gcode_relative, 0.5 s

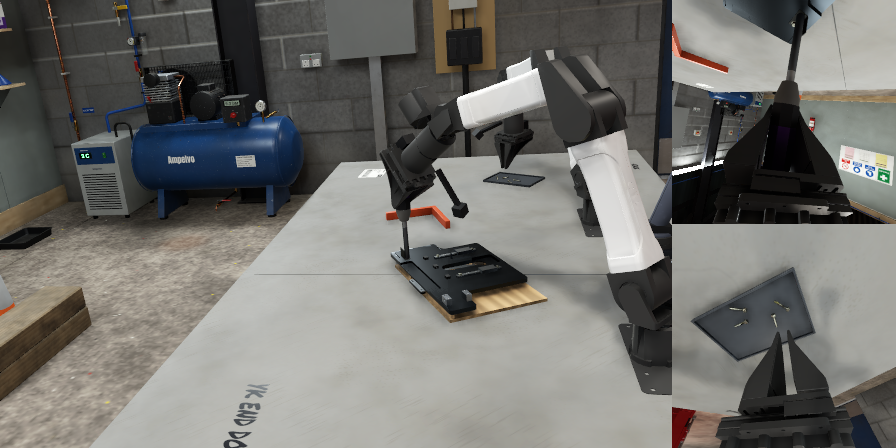R 263 -701 42, -2 -8 -100, 74 -67 4, 10. L 471 -34 145, 61 -49 -63, 63 77 1, 30. Camera 276 1222 540, 25 -91 -32, -97 -23 -10

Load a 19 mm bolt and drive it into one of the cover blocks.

T1 G91 G1 X-6.2 Y9.1 Z-15.4 A5.3 B-1.0 C0.2 S9.9
T2 G91 G1 X0.0 Y-0.1 Z0.0 A0.1 B0.0 C-0.1 S19.3
